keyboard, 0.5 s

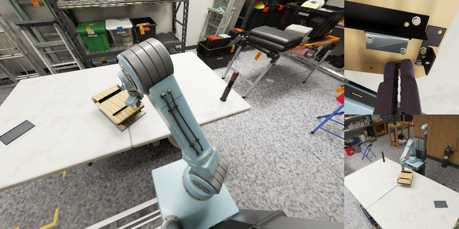R -205 506 484, -1 100 0, 31 0 95, 4. Base. Camera 615, 0 78 62, 100 0 0

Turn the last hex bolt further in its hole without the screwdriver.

> d1 f1 e2 x4
